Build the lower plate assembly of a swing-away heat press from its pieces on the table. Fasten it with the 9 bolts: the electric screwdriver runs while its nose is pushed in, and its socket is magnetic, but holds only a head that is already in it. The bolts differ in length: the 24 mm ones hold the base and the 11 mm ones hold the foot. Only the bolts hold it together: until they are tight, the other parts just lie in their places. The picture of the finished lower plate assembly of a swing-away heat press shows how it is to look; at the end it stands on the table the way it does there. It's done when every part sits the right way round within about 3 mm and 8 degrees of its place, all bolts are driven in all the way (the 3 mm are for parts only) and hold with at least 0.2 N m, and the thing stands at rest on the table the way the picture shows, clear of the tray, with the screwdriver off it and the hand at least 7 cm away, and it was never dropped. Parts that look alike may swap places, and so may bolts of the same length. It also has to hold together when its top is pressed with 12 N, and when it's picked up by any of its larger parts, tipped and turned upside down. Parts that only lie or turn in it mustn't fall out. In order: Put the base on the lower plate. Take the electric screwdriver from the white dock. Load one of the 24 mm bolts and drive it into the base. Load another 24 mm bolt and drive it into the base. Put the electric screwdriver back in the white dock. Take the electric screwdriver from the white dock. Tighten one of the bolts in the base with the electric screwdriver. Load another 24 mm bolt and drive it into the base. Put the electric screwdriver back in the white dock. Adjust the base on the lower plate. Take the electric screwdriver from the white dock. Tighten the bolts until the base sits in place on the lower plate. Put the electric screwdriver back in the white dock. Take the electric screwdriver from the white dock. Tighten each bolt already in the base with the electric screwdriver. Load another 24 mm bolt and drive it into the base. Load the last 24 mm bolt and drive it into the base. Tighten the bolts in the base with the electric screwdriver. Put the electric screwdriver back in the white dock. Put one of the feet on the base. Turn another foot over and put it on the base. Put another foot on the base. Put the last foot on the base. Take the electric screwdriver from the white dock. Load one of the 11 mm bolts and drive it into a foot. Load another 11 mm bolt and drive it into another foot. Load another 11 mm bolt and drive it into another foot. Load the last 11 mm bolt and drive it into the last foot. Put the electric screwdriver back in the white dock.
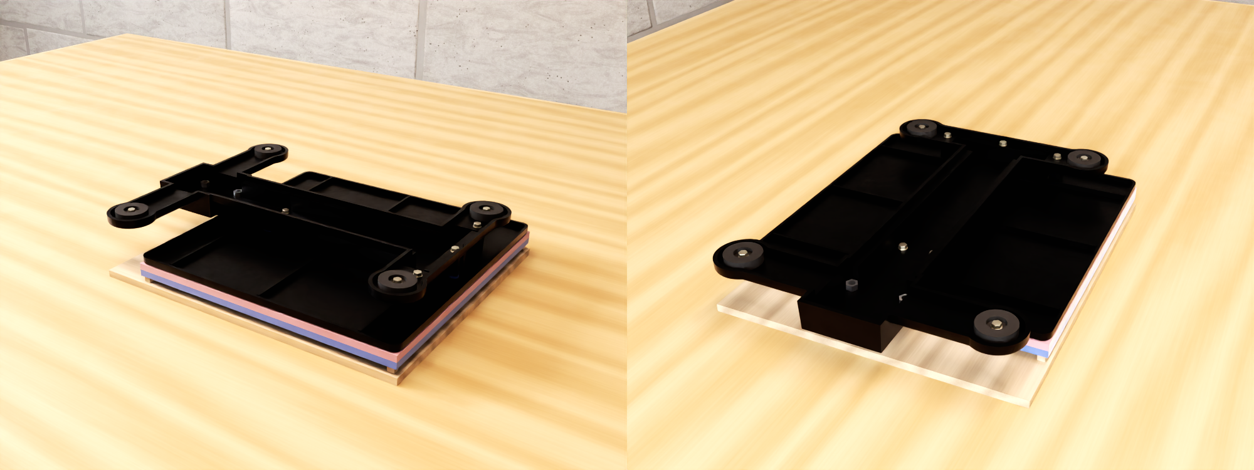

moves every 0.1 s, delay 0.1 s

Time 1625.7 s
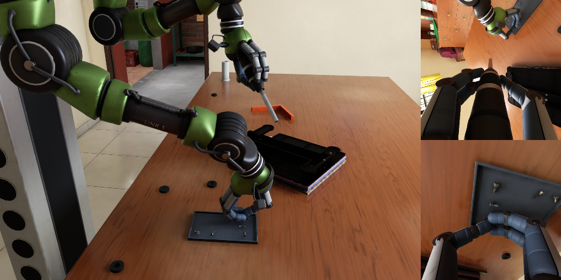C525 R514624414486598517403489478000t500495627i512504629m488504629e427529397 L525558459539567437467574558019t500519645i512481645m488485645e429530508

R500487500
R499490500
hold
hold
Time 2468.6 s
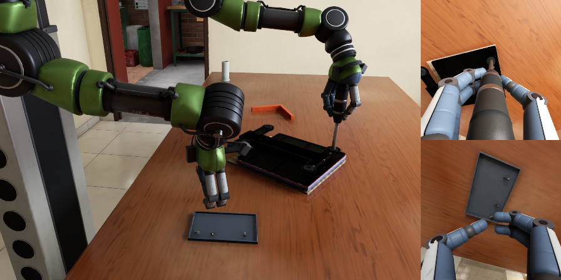C525 R496607405500600499532499405010t500486630i512513631m488513631e418530396 L585587478499600499548500413019t500521645i512484646m488485645e493512501

hold
hold
hold
hold
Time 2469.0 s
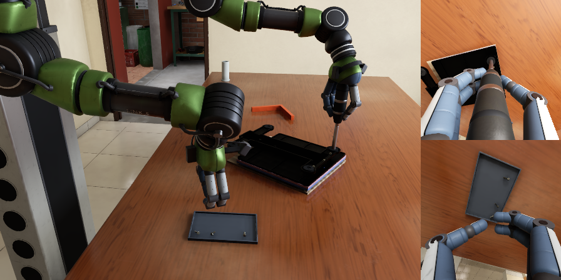C525 R496607405500600499532499405010t500486630i512513631m488513631e418530396 L585587478499600499548500413019t500521645i512484646m488485645e493512501

hold
hold
hold
hold
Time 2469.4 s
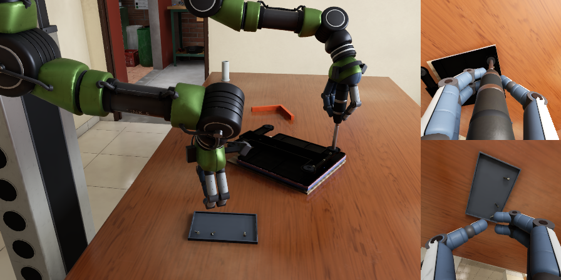C525 R496607405500600499532499405010t500486630i512513631m488513631e418530396 L585587478499600499548500413019t500521645i512484646m488485645e493512501

hold
hold
L498504501
hold
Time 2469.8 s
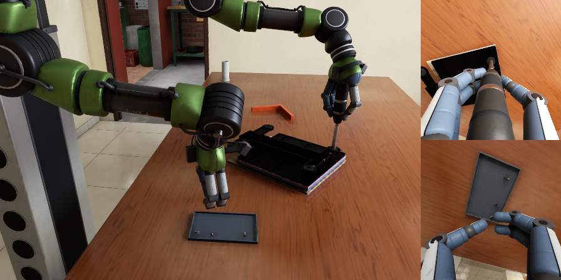C525 R496607405500600499532499405010t500486630i512513631m488513631e418530396 L585587478499600499549500413019t500521645i512483646m488485645e493512501

hold
hold
L498504500
hold
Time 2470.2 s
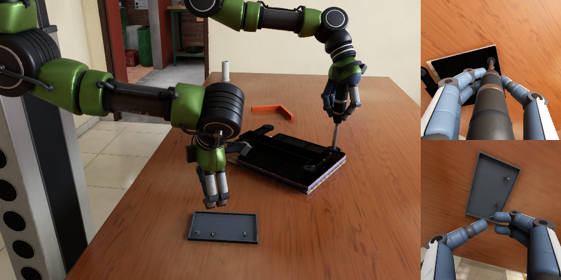C525 R496607405500600499532499405010t500486630i512513631m488513631e418530396 L585587478499600499548500413019t500521645i512484646m488485645e493512501

hold
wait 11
L498503501
L498501501
L498500501
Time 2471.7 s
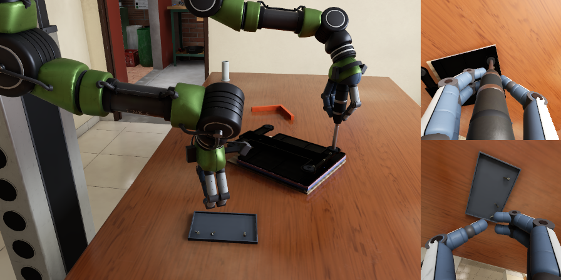C525 R496607405500600499532499405010t500486630i512513631m488513631e418530396 L585587478499600499548500413019t500521645i512483646m488485645e493511501

L498499500
L498499500
hold
hold
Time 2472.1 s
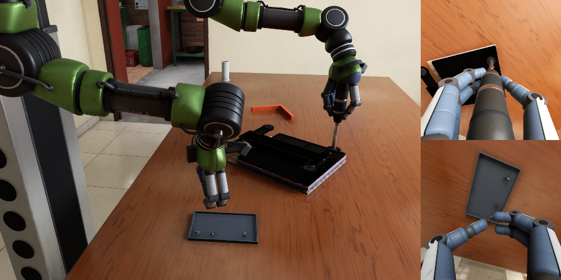C525 R496607405500600499532499405010t500486630i512513631m488513631e418530396 L585586478499600499548500413019t500521645i512483646m488485645e493512501

hold
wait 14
L498502500
L498503500
L498504500
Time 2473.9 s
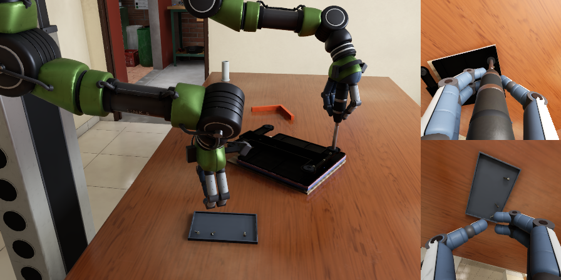C525 R496607405500600499532499405010t500486630i512513631m488513631e418530396 L585586478499600499548500413019t500521645i512483646m488485645e492512501

hold
L498504501
hold
hold
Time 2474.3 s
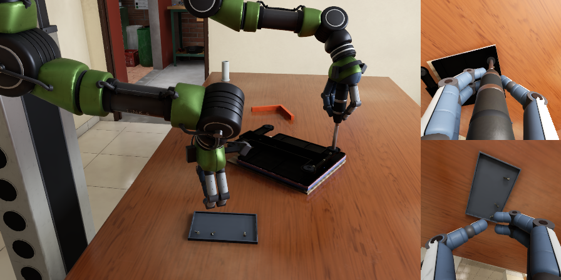C525 R496607405500600499532499405010t500486630i512513631m488513631e418530396 L585587478499600499549500413019t500521645i512483646m488485645e493512501

L498504500
hold
hold
hold
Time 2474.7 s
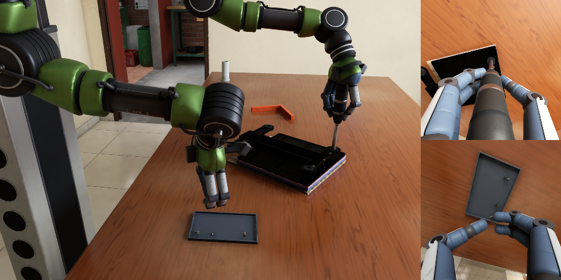C525 R496607405500600499532499405010t500486630i512513631m488513631e418530396 L585587478499600499549500413019t500521645i512483646m488485645e493512501

hold
hold
L498504501
hold
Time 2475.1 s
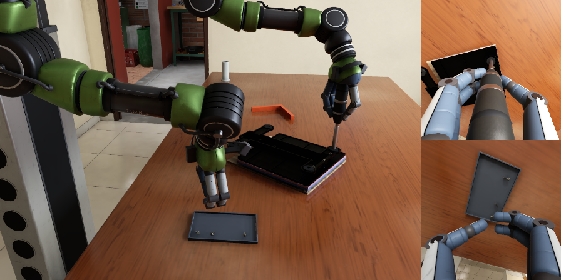C525 R496607405500600499532499405010t500486630i512513631m488513631e418530396 L585587478499600499548500413019t500521645i512483646m488485645e493512501

hold
hold
hold
hold
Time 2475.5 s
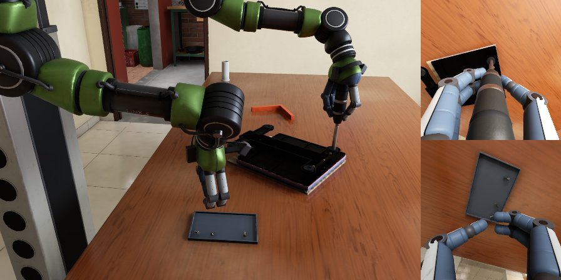C525 R496607405500600499532499405010t500486630i512513631m488513631e418530396 L585587478499600499548500413019t500521645i512483646m488485645e493512501

hold
hold
hold
hold
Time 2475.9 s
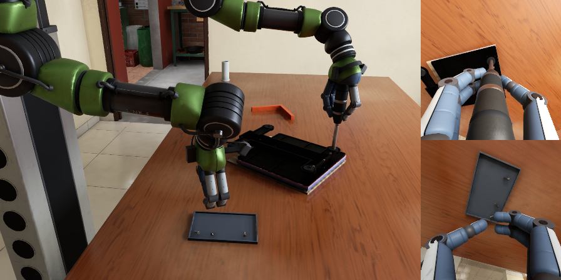C525 R496607405500600499532499405010t500486630i512513631m488513631e418530396 L585587478499600499548500413019t500521645i512483646m488485645e493512501

L498503500
L498502500
L498500500
L498495500
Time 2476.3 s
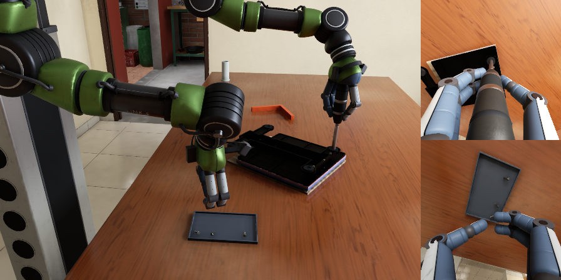C525 R496607405500600499532499405010t500486630i512513631m488513631e418530396 L585587478499600499548500413019t500521645i512483646m488485645e493512501

L498490500
L498483500
L499475500
L498472500
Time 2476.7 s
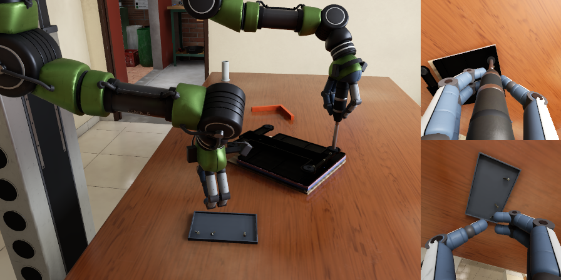C525 R496607405500600499532499405010t500486630i512513631m488513631e418530396 L585583479499600499548500413019t500521645i512483646m488485645e491513501

L498477500
L498485500
hold
hold
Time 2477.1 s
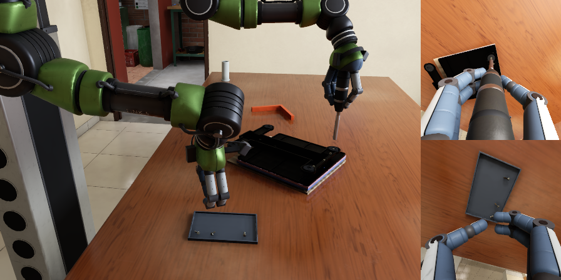C525 R496607405500600499532499405010t500486630i512513631m488513631e418530396 L584578478499600499549500413019t500521645i512483646m488485645e490513501

hold
hold
hold
hold
hold
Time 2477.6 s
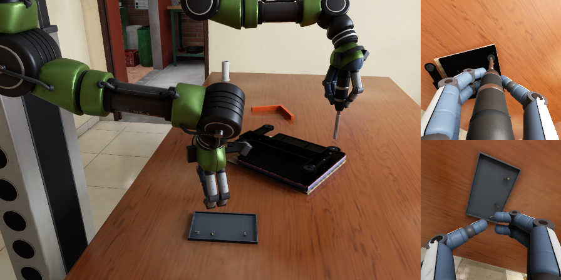C525 R496607405500600499532499405010t500486630i512513631m488513631e418530396 L585577479499600499549500413019t500521645i512483646m488485645e490513501

hold
hold
hold
hold
hold
hold
hold
hold
hold
hold
hold
hold
hold
hold
hold
hold
hold
hold
hold
hold
hold
hold
hold
hold
hold
hold
hold
hold
hold
hold
hold
hold
hold
hold
hold
hold
hold
hold
hold
hold
hold
hold
hold
hold
hold
hold
hold
hold
Lm500522489
hold
hold
hold
hold
hold
hold
hold
hold
hold
hold
hold
hold
hold
hold
hold
hold
hold
hold
hold
hold
hold
hold
hold
hold
hold
hold
hold
hold
hold
hold
hold
hold
hold
Lt500468484
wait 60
R499499500500498498500 L499496500
R499500500499496497500 L499494500
R498500500498491493500 L497490500500502498500
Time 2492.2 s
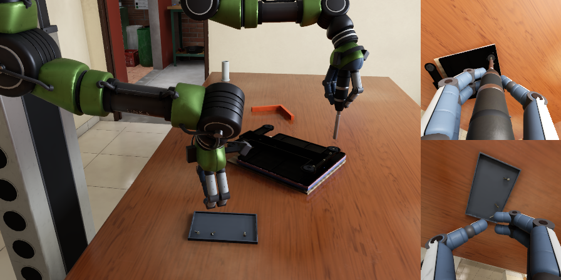C525 R496607405501600499534499406010t500486630i512513631m488513631e417530396 L585577479499600499549500413019t500521645i512483646m488485645e490513501

R498501500496487490500 L495486499502504497500
R497502500494480485500 L491484498504510493500
R497502500493475482500 L487481496507515489500
R497503499492469479500 L481483494510523484500
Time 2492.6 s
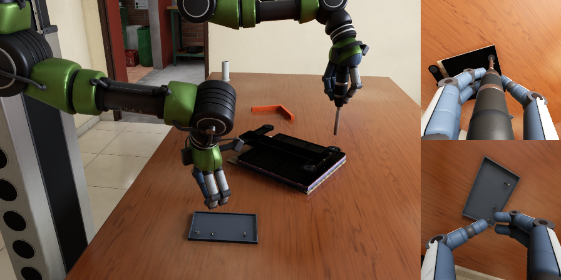C525 R496608405515599495549488414010t500486630i512513631m488513631e412530397 L583573478505600502541500409019t500521645i512483646m488485645e486516501

R497503498491466479500 L476486492513529480500
R497503498491464480500 L471489491516535478500
R498503499490463481500 L469491490518539477500
R498503499490462482500 L467492489519541477500
